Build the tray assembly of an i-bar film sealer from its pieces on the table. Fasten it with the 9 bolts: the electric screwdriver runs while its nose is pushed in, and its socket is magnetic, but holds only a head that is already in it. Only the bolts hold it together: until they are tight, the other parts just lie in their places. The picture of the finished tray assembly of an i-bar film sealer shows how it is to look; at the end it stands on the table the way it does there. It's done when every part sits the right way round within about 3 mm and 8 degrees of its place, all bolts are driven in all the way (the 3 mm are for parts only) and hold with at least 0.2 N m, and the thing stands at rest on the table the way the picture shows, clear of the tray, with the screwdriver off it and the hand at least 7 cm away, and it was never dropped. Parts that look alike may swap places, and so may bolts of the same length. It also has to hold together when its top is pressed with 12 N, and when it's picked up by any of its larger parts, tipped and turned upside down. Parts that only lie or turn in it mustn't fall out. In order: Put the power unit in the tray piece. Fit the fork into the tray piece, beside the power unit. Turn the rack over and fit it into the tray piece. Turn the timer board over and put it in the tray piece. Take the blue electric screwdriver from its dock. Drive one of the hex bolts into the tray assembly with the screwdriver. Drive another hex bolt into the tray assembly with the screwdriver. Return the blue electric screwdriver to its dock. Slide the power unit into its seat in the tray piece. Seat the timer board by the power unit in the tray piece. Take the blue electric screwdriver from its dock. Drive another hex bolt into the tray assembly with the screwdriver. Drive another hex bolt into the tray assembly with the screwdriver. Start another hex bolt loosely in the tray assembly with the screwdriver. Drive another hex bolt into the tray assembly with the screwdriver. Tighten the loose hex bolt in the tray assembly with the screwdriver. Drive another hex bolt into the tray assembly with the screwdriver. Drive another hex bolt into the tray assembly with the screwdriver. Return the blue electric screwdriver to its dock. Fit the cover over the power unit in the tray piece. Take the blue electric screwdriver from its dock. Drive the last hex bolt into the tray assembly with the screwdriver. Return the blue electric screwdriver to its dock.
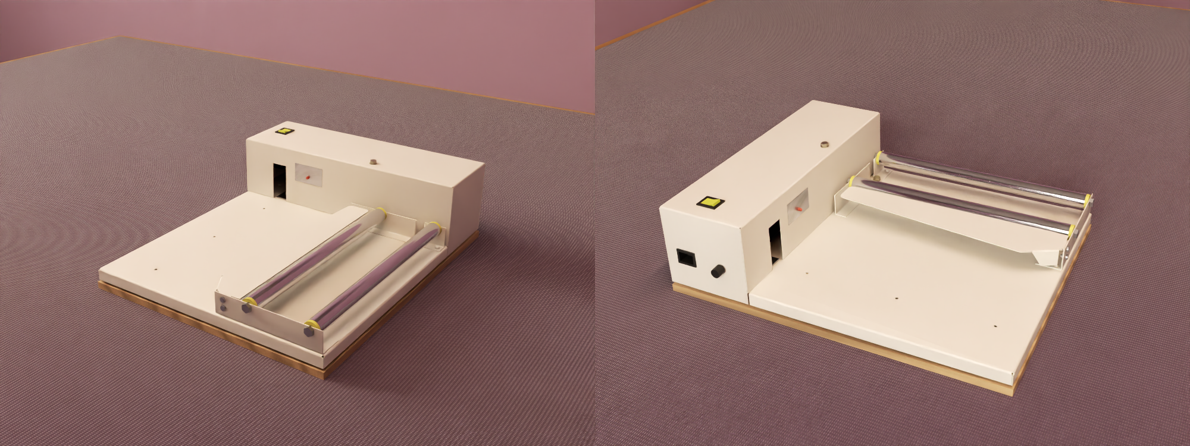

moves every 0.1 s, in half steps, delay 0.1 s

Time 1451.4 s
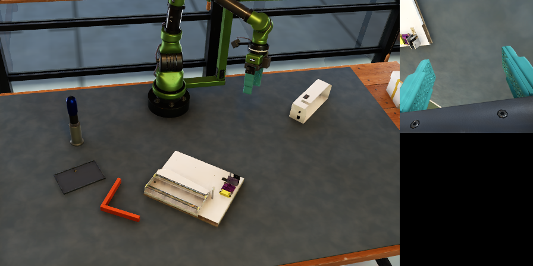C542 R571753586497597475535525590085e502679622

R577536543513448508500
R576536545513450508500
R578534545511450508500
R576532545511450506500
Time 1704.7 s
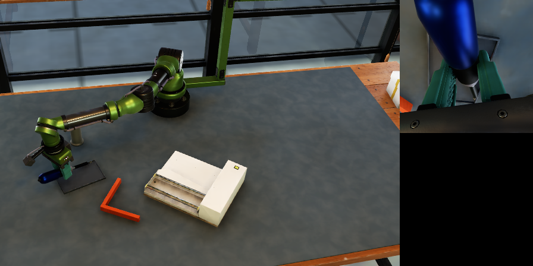C542 R412801522508599510421500562030e475744555

R507502505502498500500
R505502505500498500500
R505502507
R503502507
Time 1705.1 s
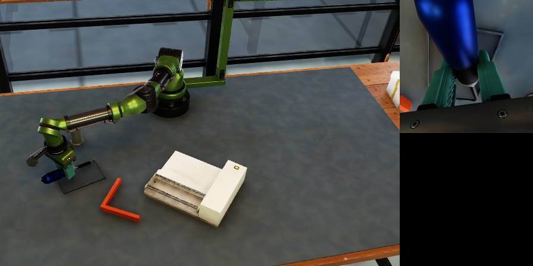C542 R414802523509599511421501561030e477744555

R503502505
R503502505e515508496
R503502505
R503502505
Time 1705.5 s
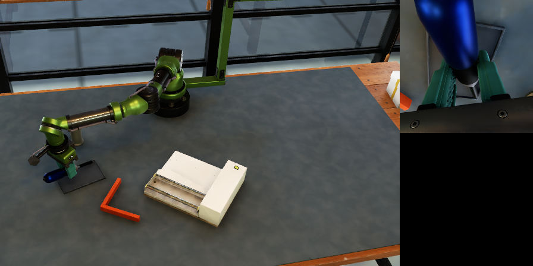C542 R415802524509599511421501562030e478745554

R505502505
R505502507
R507502505
R507504505
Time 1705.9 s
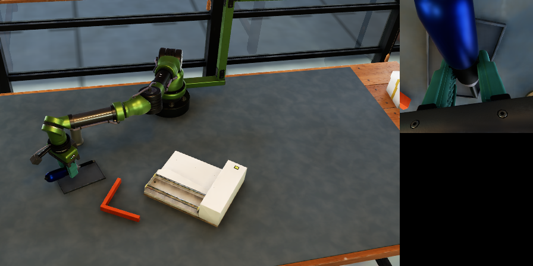C542 R416802525508599510421500561030e481744554

R505504505
hold
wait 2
R505504505
hold
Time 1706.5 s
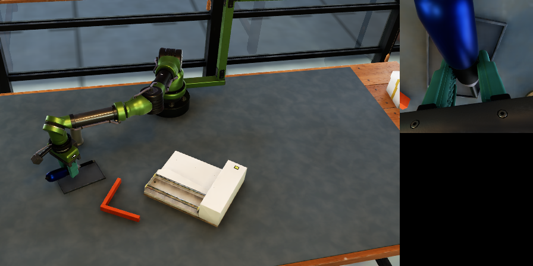C542 R416802525507599510420500561030e482744554

hold
R502502500
R498500498
R493498495
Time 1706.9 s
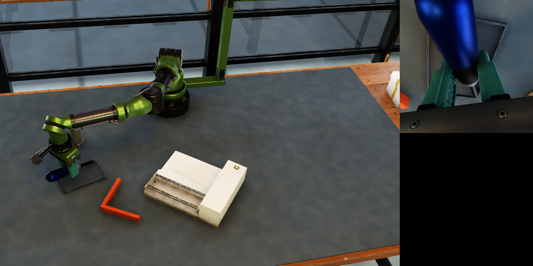C542 R416802524507599510420500561030e481744554

R487496492
R480492487
R474488484
R476488486
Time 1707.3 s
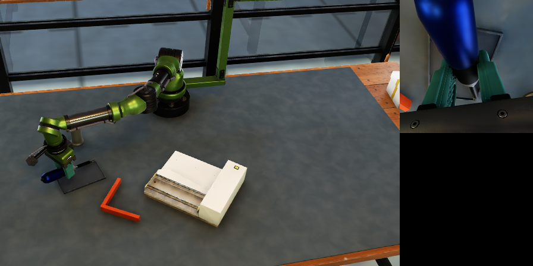C542 R412800522508599511421500561030e474745555

R479490489
R487492492
hold
hold
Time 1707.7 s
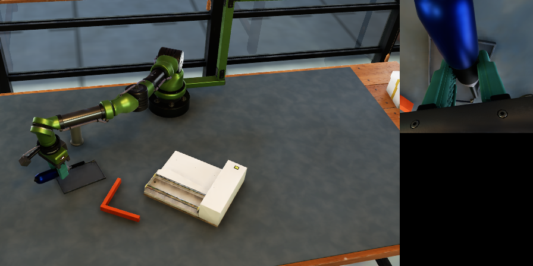C542 R409799520508599511421500561030e469745557

hold
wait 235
R502490502496498501500
R507480507488494502500
R512464512477490503500
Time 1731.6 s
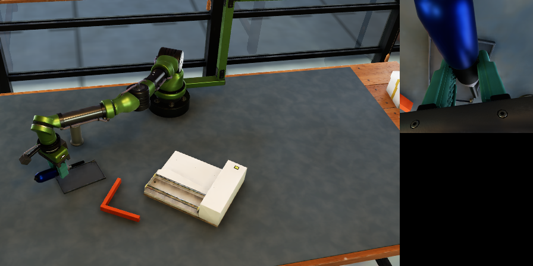C542 R409797521507600506419502559030e473742556

R516452518469486506500
R521444523461482507500
R525440526456480510500e567432512
R526442530454480514500
